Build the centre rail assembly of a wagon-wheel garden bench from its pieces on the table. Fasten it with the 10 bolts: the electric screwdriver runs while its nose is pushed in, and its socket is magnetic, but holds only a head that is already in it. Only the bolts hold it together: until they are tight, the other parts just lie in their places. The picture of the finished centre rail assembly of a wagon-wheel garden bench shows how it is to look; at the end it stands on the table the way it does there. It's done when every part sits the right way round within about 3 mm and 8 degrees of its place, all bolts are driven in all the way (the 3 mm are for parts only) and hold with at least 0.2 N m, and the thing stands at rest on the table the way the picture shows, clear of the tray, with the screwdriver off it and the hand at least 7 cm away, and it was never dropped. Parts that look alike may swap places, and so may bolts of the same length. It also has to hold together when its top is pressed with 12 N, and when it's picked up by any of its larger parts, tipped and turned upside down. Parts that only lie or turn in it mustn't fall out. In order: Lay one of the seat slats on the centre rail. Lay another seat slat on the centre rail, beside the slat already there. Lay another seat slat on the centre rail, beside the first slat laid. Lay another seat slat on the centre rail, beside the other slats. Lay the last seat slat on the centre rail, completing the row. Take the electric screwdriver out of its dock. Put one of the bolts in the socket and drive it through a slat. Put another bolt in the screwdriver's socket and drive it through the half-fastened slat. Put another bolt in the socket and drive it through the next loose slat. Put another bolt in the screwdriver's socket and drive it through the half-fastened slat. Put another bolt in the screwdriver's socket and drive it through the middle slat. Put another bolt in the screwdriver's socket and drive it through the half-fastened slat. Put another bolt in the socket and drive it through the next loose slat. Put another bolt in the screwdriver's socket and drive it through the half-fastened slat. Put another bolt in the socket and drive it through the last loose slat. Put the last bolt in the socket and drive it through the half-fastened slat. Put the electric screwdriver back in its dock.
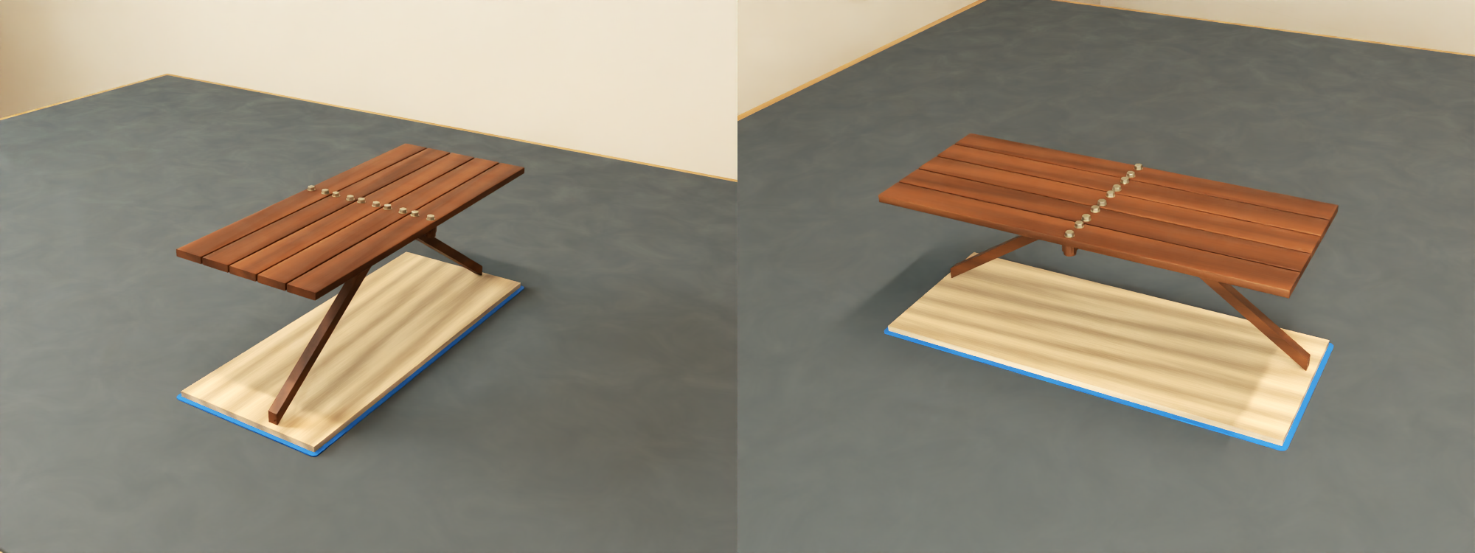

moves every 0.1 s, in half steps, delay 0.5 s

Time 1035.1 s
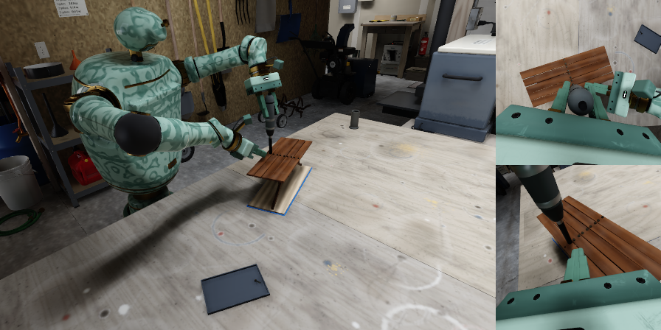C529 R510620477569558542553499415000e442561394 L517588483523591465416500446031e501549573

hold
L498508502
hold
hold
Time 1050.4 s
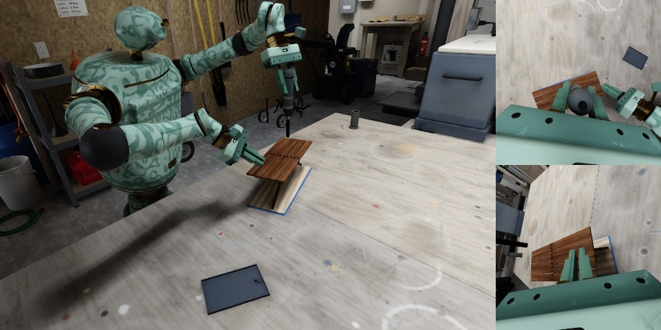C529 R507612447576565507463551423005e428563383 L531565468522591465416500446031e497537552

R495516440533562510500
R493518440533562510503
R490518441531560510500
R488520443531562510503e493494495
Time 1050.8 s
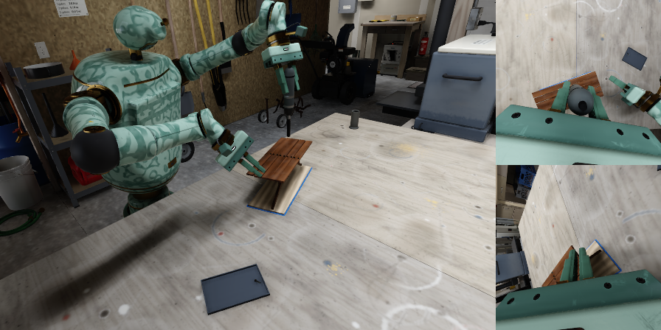C529 R506614433569572493432562462005e424563381 L531564467522591465416500446031e497537551

R488524441531562510500
R489528439529562509500
R490528441529562509500
R490530445529562509500
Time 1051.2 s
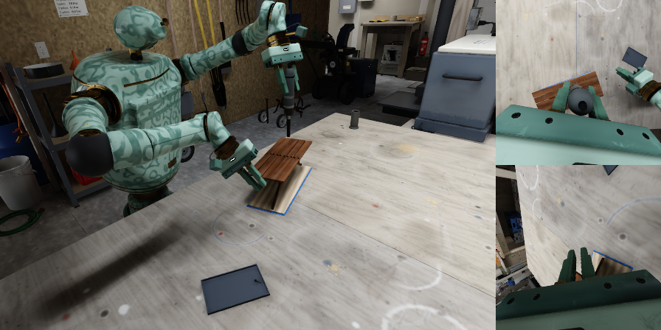C529 R505618421558580483421560512010e422564380 L531564467522591465416500446031e497537551

R492532444526564511500
R492534442524564511500
R490536441524564511500
R488538441524564513500
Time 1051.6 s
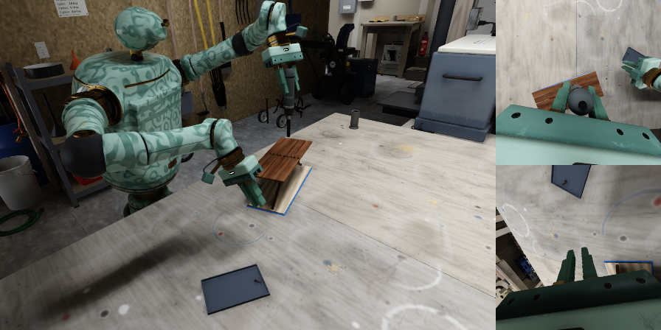C529 R503623408543588479434547558013e421564379 L532564467522591465416500446031e497537551

R488540443522564512500
R489540447520564512500
R489538449520562512500
R493534452520558512500e525512517
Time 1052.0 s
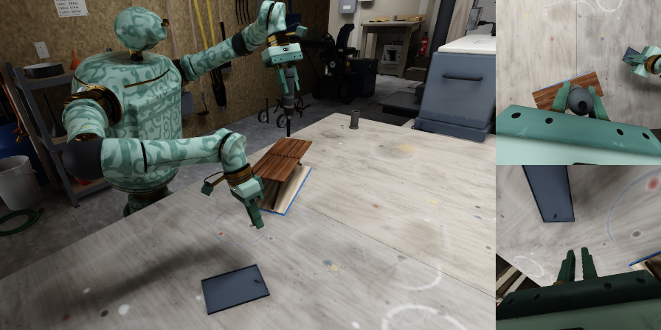C529 R502631396526595481467528590013e421566379 L531564467522591465416500446031e497537551

R495526460514544511500
R501516474509530506500
R500508488504516503500
R499502496
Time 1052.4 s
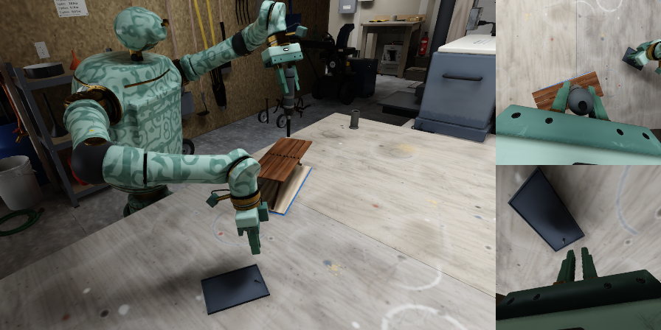C529 R500639383510599489512510599013e424569381 L531564467522591465416500446031e497537551

hold
hold
hold
hold
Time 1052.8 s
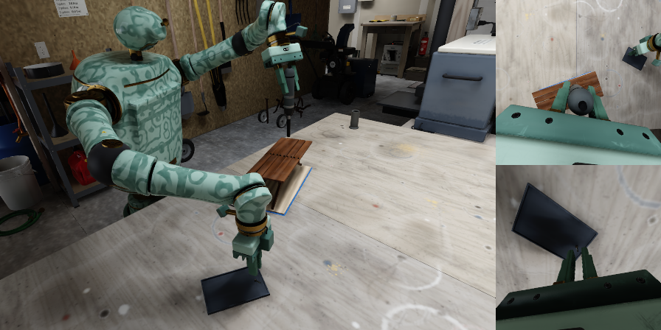C529 R499646375500600499544500590013e429572384 L531564467522591465416500446031e497537551

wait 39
R498504502500502500503
R494516501
R491522502500504500495
R491522502
R493520503500502500500
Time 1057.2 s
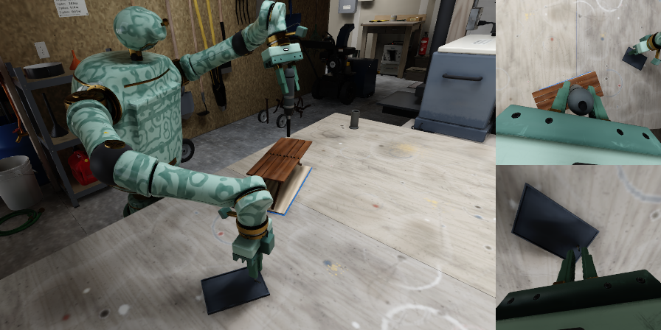C529 R499646374500600499546501589013e429572384 L531564467522591465416500446031e497537551

R497520504
R500514502
hold
hold
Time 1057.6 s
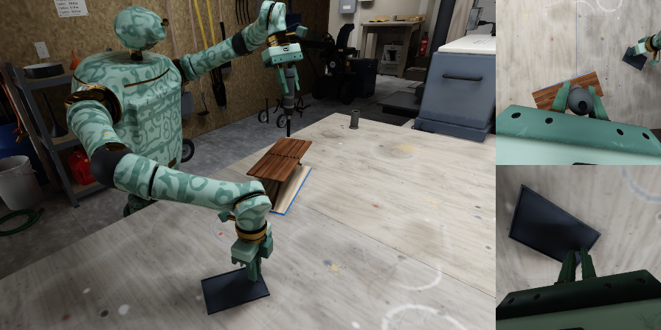C529 R498650374500600499548501588011e429574384 L531564467522591465416500446031e497537551

hold
hold
hold
hold
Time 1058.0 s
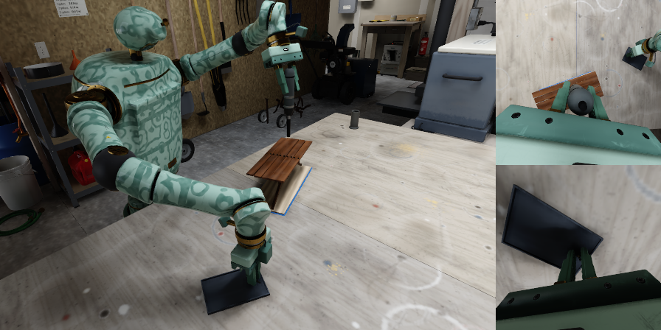C529 R498654375500600499548501588011e429576385 L532564467522591465416500446031e497537551

hold
hold
R498502502
R498504502
R498506500
R498498500
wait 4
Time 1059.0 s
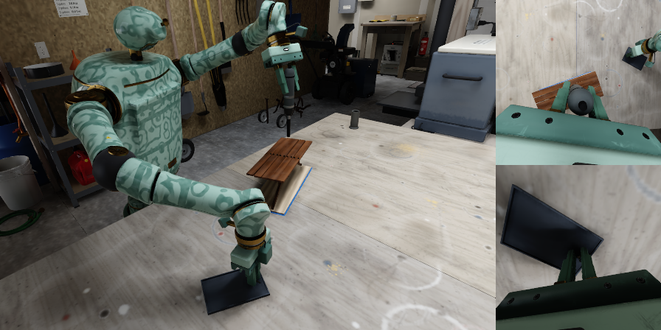C529 R498654375500600499548501588011e429576385 L531564467522591465416500446031e497537551

hold
hold
R500498502
hold
hold
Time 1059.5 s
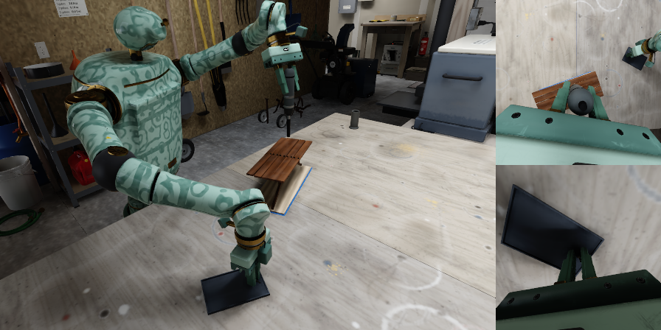C529 R498654375500600499548501588011e429576385 L531564467522591465416500446031e497537551

R498498500500500500489
hold
hold
hold
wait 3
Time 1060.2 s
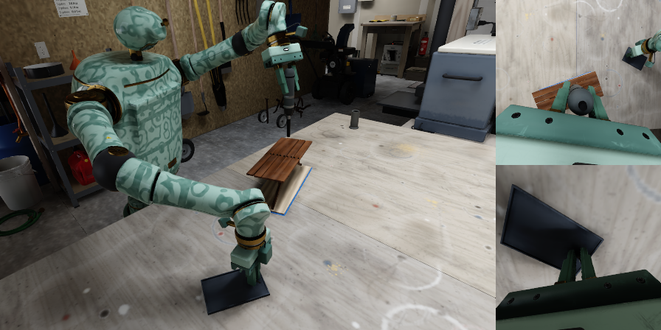C529 R498654375500600499548501588006e429576385 L531564467522591465416500446031e497537551

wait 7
R494498501
R488498500
R486498497
R485498495
R485498495
R486498497
hold
hold
